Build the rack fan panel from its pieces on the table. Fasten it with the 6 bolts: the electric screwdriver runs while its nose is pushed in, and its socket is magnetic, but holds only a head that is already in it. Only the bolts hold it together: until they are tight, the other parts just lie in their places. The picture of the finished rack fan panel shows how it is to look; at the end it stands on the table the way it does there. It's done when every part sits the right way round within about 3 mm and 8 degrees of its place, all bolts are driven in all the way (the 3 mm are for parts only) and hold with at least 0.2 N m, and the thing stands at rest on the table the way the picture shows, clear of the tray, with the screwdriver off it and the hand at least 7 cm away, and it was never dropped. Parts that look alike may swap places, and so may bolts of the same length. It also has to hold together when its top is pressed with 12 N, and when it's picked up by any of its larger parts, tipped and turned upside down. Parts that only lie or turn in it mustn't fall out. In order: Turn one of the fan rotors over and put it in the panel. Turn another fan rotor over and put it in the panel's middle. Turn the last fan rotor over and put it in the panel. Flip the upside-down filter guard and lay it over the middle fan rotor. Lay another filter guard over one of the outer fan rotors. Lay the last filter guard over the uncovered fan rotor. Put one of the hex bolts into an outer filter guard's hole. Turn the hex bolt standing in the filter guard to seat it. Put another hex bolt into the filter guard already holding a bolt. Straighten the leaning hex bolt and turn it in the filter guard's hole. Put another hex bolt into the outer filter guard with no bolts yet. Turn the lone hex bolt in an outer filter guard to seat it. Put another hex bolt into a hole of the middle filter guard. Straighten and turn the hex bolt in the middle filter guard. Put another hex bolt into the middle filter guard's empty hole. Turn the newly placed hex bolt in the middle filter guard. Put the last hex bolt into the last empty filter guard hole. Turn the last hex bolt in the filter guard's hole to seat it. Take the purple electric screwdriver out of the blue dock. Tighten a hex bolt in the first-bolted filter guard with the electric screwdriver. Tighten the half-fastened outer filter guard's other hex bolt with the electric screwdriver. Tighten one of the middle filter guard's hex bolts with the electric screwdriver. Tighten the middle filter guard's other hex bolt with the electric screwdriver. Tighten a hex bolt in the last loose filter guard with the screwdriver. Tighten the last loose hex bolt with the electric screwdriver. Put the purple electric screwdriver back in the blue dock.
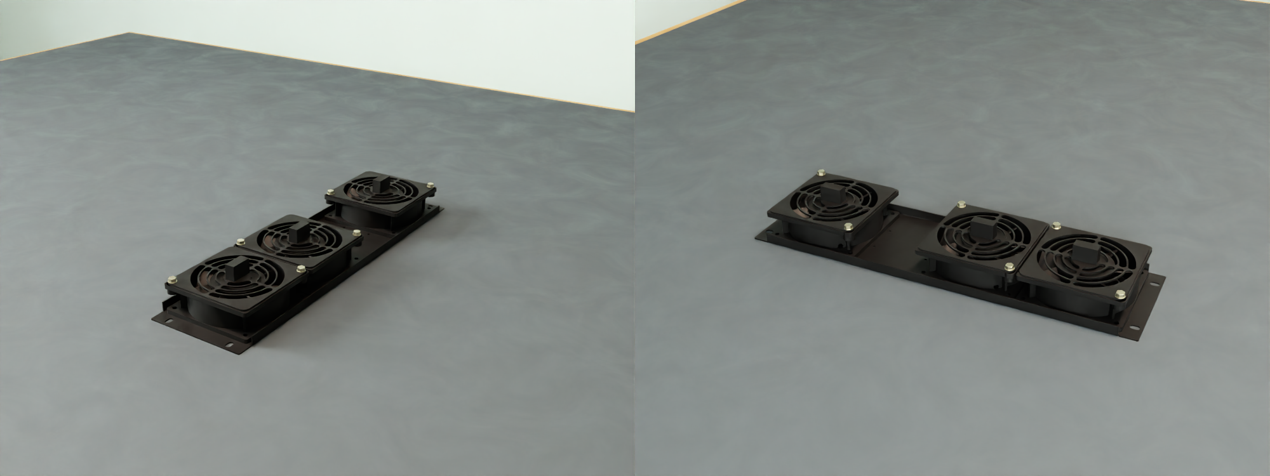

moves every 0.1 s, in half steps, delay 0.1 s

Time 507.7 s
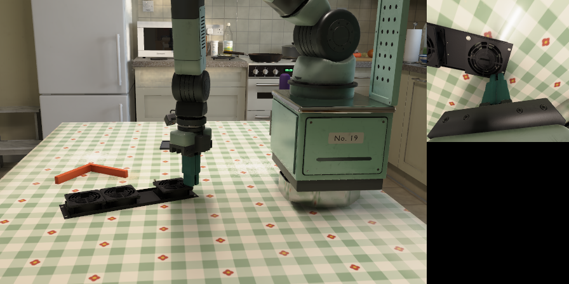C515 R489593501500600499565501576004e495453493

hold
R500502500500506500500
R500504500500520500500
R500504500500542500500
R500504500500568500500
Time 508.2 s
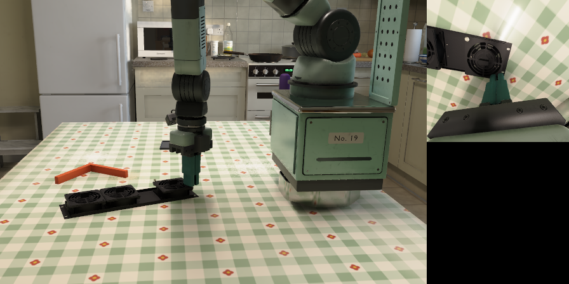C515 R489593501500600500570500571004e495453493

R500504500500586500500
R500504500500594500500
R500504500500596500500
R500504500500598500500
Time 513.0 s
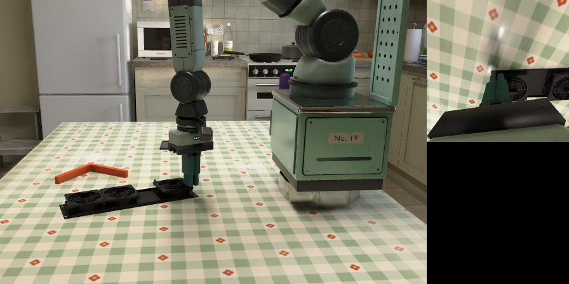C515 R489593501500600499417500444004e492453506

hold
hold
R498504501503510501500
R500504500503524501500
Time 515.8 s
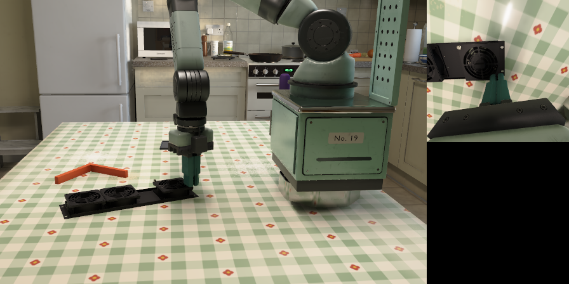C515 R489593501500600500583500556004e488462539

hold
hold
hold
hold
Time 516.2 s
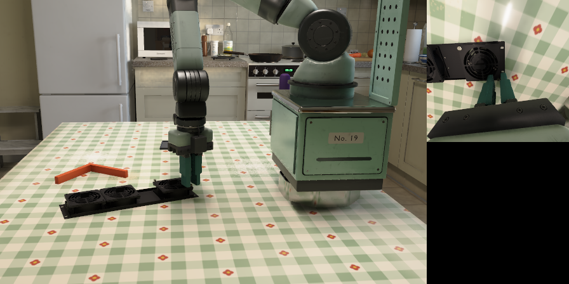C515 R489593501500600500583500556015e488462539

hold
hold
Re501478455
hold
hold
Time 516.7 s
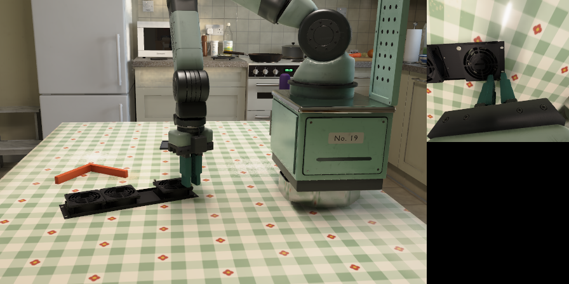C515 R489594501500600500583500556015e488461536

hold
R502500499
hold
hold
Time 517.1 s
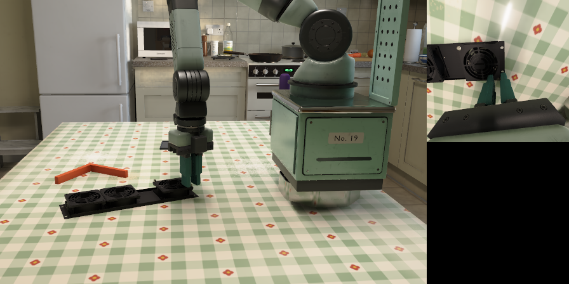C515 R489593501500600500583500556015e489460533

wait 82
R498496501500498500500
R497490503500498500506
R489476510500496500500
R480464518500492500500
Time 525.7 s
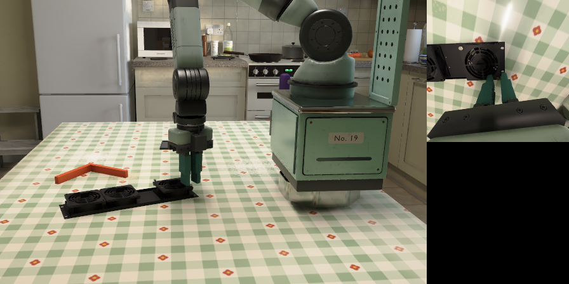C515 R488592502500600500582500557022e489458533

R466450531500486500500
R458440544500480500500
R454436559500476500500
R457440569500472500500e555480596
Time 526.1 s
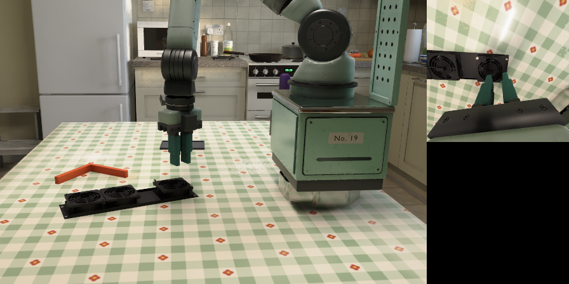C515 R480579511500600500574500567021e500447541

R464444579500468500500
R469450585500466500500
R477456592500466500500
R483464596500464500500
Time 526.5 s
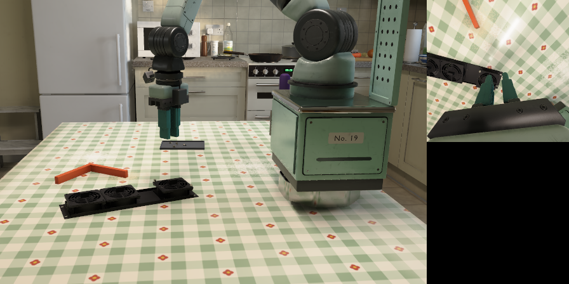C515 R474569526500600500559500581021e509445556

R488472603500462500500
R493478604500460500500
R498486605500460500500e555520567
R500492599500460500500
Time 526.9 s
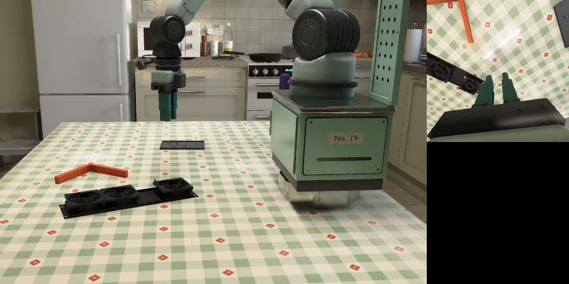C515 R471563550500600500531500595021e525447574

R501500603500456500500
R502506600502454499500
R504516604502452499500
R504522599500450500500
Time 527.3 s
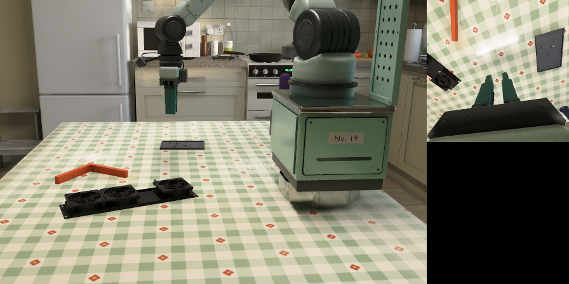C515 R472563569501600500503500600021e532452583

R504532599500446500500e534558555
R504540599501444502500
R502548590501444502500
R500558586502440499500
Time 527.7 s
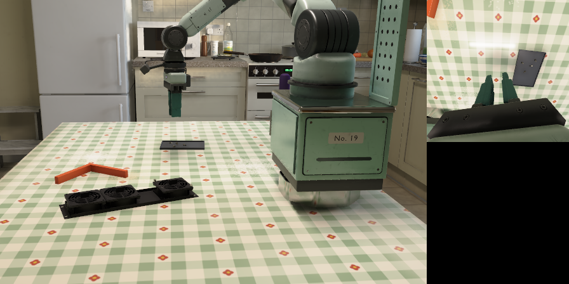C515 R473572593500600499459501591021e540467597

R496566572502440499500
R494574567501438502500
R491570553501446502500
R492564544500452500500
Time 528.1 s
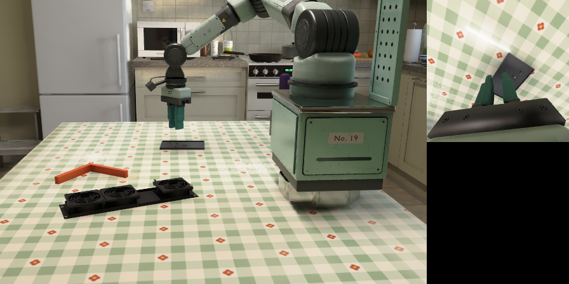C515 R472587607500600500425500566021e540484603

R490546527502466499500
R494530516503478501500
R497512508501490502500
R499504503
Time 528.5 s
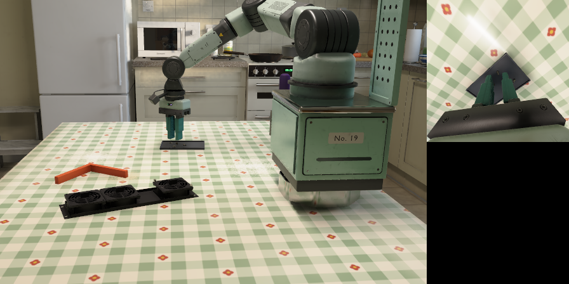C515 R471594611500600500414500551021e538490603

hold
hold
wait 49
R500500500500500500490
R500504500
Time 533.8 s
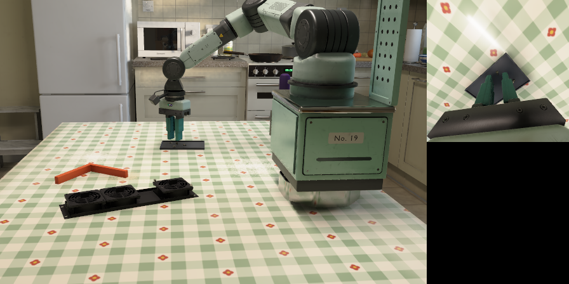C515 R470594611500600500414500551021e538491604

R500510500
R500518500
R501522502500502500500
R501522502
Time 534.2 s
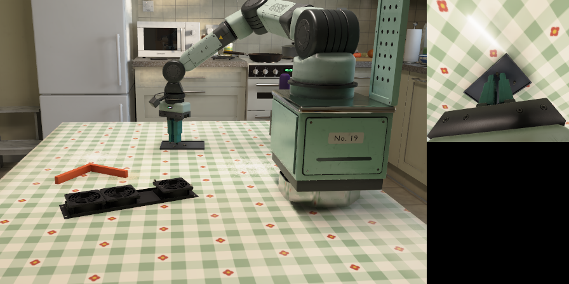C515 R470597611500600500414500551011e538492604

R500520500
R500514500
R500508500502500499488
hold
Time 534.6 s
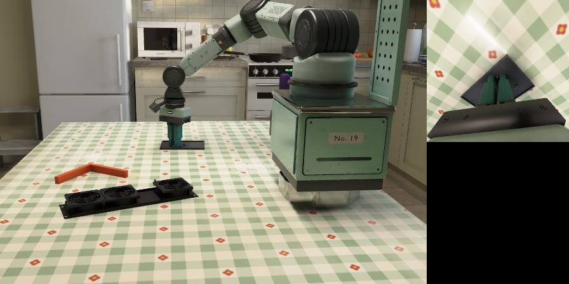C515 R471600612500600500415500552011e537495604

hold
hold
hold
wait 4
Re485480492
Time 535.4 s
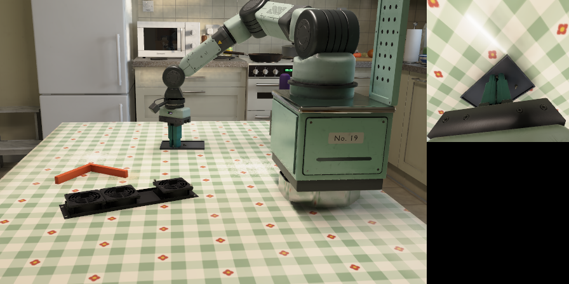C515 R470600612500600500415500552006e536495604

hold
R503498501
R505496502
R512496503
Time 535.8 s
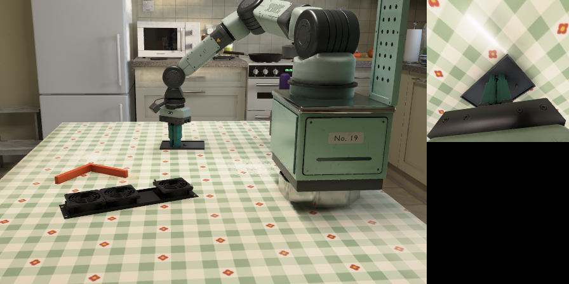C515 R471600612500600501415500552006e535492603

R520498506
R526500508
R528500509
R528500507
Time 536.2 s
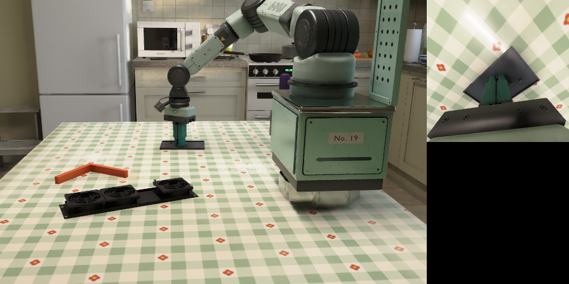C515 R476600613500600501415500552006e539490604

R528500509
R528500509
R530500508
R528500507
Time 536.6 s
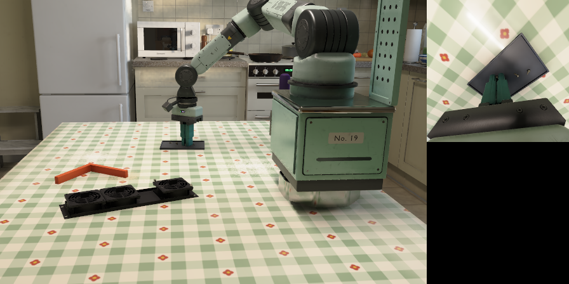C515 R482600615500600501415500552006e544489605

R525500506
R518502505
R511504504500500500515
R503504501500500500504
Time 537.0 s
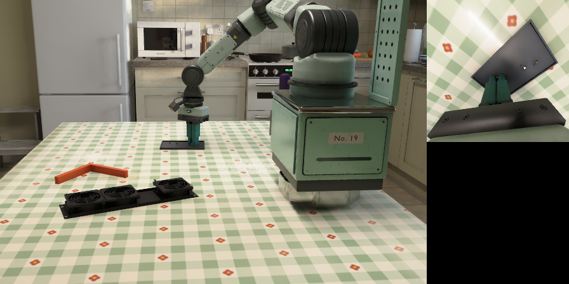C515 R486600616500600501415500552006e546488605

R500500500
R499496498
R499494498500500500503
R494488492
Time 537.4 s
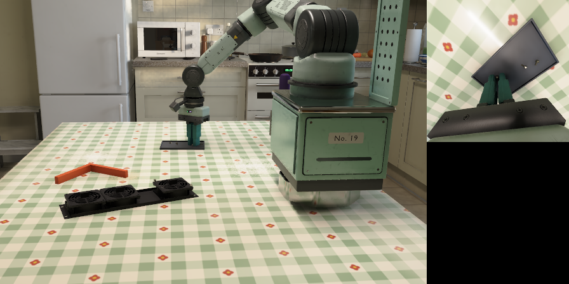C515 R486600616500600501415500552010e546487605

R490484483
R486484480
R489490481498500501500
R494496487
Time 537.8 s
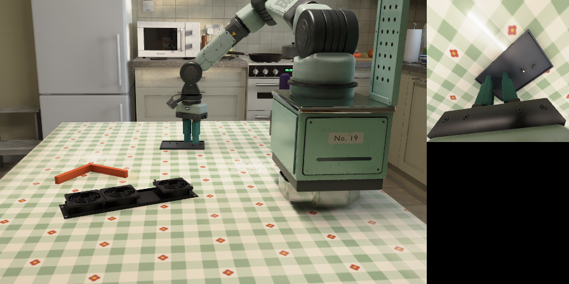C515 R484597613500600501415500552022e545485604

hold
hold
hold
Re471472485
hold
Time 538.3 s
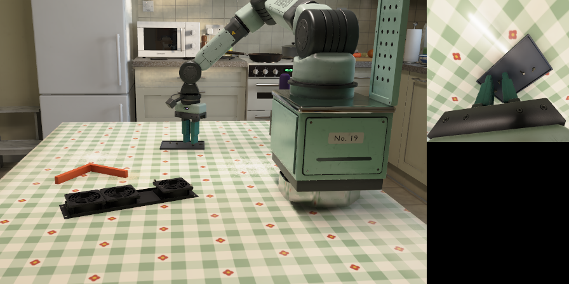C515 R483597611500600500415500552022e545485604

hold
R500500500
hold
hold
hold
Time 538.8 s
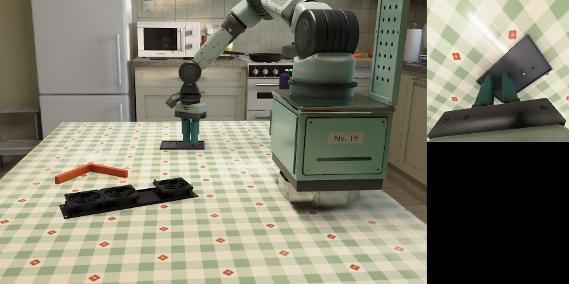C515 R483596612500600500415500552022e541481602

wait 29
R500500500500500500490
R500502500
R501506502500502500500
R501512502
R500514500
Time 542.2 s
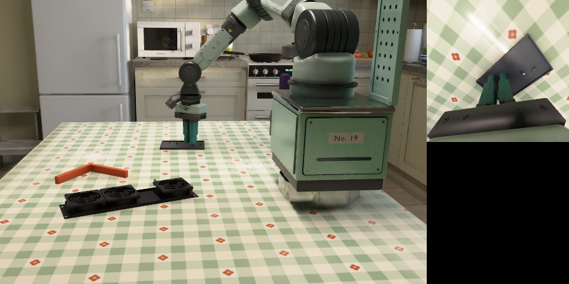C515 R483597612500600500415500553012e541482602

R500514500
R501512502502502499500
R501508502
R500504500500500500488
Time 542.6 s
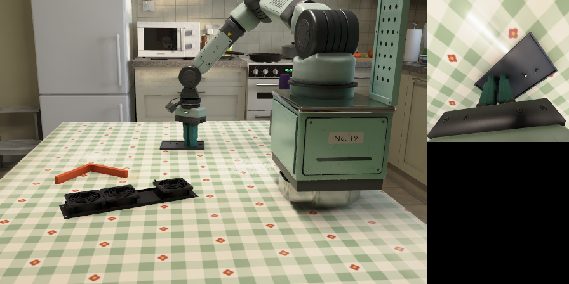C515 R483600612500600500415500553012e540483603

hold
hold
hold
hold
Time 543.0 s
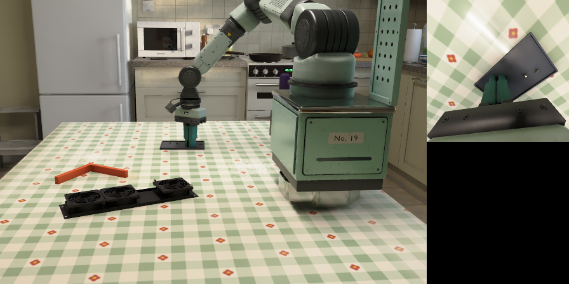C515 R483600612500600500415500553006e540484603

hold
hold
hold
hold
hold
hold
Re492494497
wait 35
R500498500
R497494499
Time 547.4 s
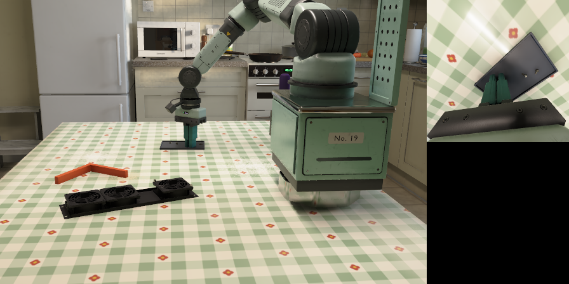C515 R483600612500600500415500553006e539483602

R488486492503502501500
R475478485503504503500
R459470473507508506500
R446466459508512507500
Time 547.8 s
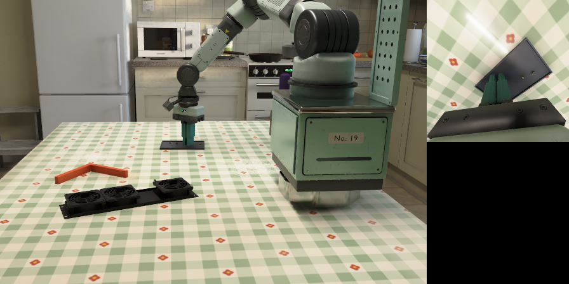C515 R481598610499600502416498554006e537480601

R434462447510514508500
R432464439511516510500
R430466431512518512500
R434466425512518512500
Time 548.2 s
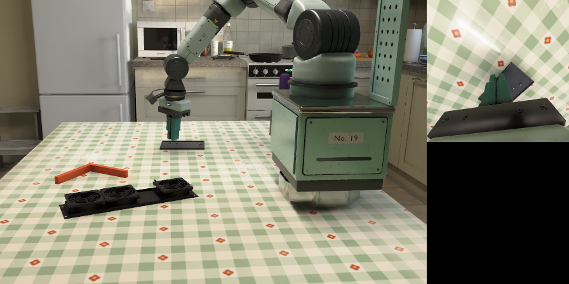C515 R468590600494599509422489562006e527472593

R439468420510520513500
R444468418510520513500
R450472415511522515500e447466428
R451472413512524516500
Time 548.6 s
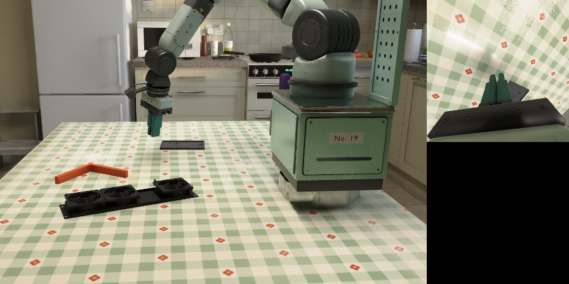C515 R453582581485597520435475572006e510461574

R457476412510524517500
R460478408510524517500
R463478407508524518500
R464478404509526520500
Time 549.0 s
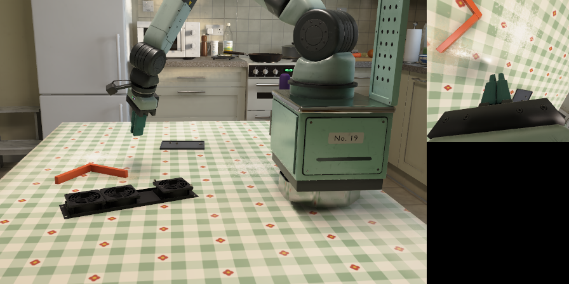C515 R445578564479593530450463578006e503457562

R468480407508528523500e464502433
R470484402507528525500
R473486398508530527500
R474486397509530529500
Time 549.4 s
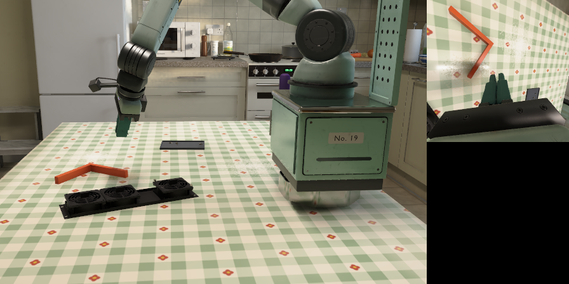C515 R438574544471587540473452584006e495456547

R481490401506530532500
R485494401505532535500e467530418
R488498398504532538500
R492504398504534542500
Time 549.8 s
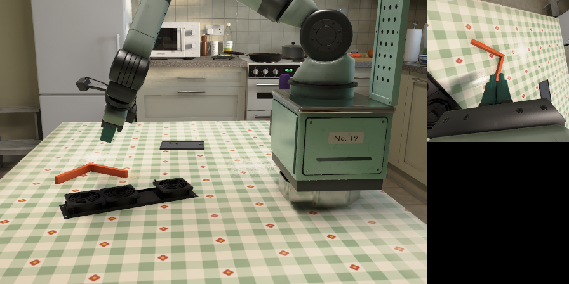C515 R433571519461575553508445583006e486463524

R498510402504534547500
R506514403502534552500
R512522406501534559500
R520528414499534564500e492586393
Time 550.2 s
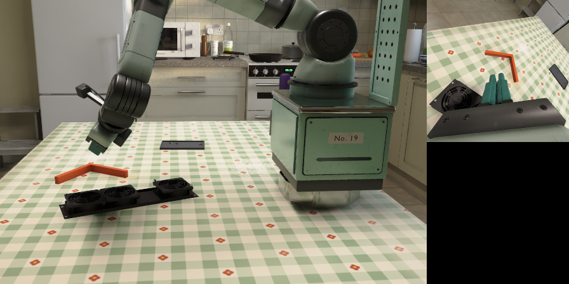C515 R433573498452558566547454575006e481476501

R525536425497530565500
R530542436495526566500
R526544452496522557500
R522540468496516544500
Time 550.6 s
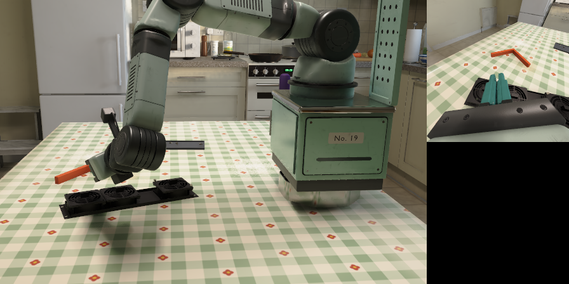C515 R439581483445535576577486563006e483495481

R514530483499508527500
R507520492500504513500
R499510498
hold
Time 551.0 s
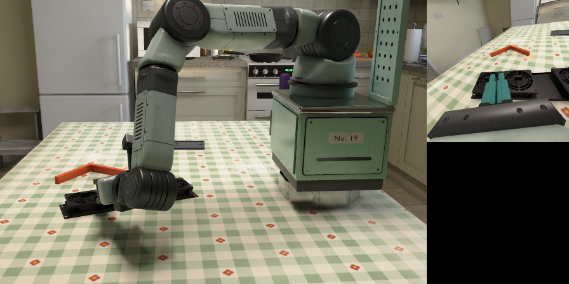C515 R441587480444526579582500558006e484503476

R500500500
hold
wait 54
R500502500
R500506500
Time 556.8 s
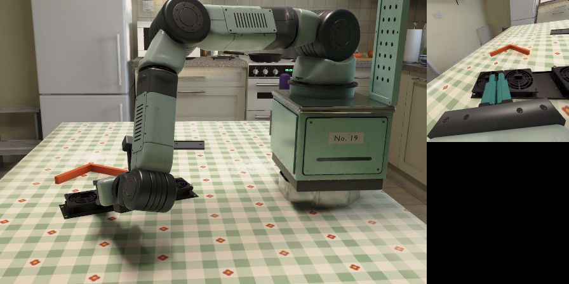C515 R441587480444527579582500558006e484503477

R498508501
R498508501
R500508500
R500508500
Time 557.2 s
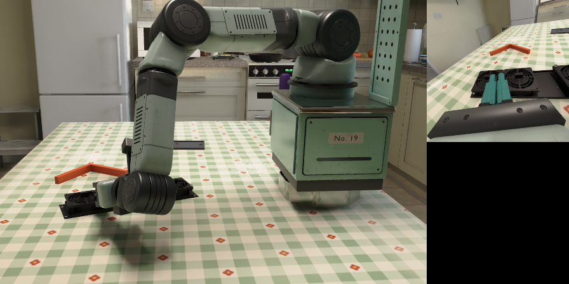C515 R441589480444527579582500558006e484505476

R500506500
R500506500
R499506498
hold
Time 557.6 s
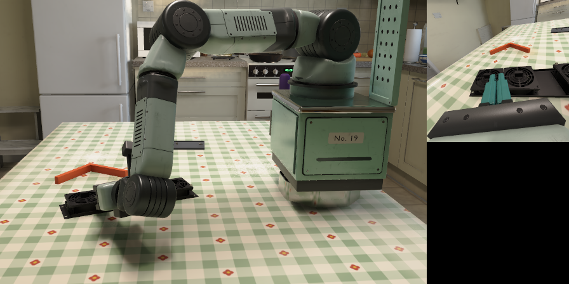C515 R441590480444527579582500558006e484505476

R500502500
hold
R500502500
R500502500
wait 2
